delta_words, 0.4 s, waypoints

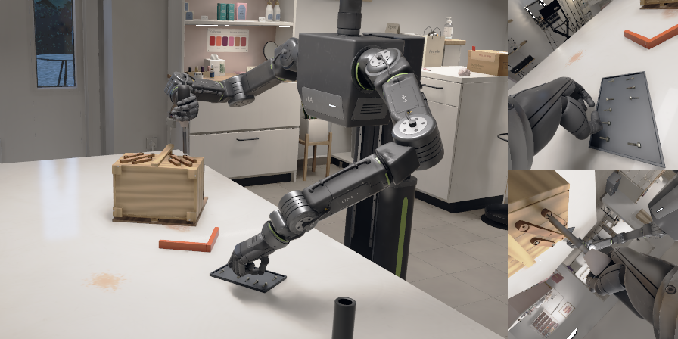R -202 335 1786, -41 16 -90, 91 17 -38, 0, tips 14 40 102, 16 46 104, 4 29 98, -11 39 103, -23 39 90. L 10 597 1332, -1 97 23, 100 0 3, 3, tips 14 -28 90, 15 -51 92, 5 -36 62, -8 -34 55, -18 -33 50. Base. Camera 622, 1 26 97, 100 -4 0

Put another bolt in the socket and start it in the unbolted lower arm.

R left 2 tipaway 0t504516492i500482491m500499499r500500500l500498500 L right 0t500500500i500500500m500500500r500500500l500500499 B500500500
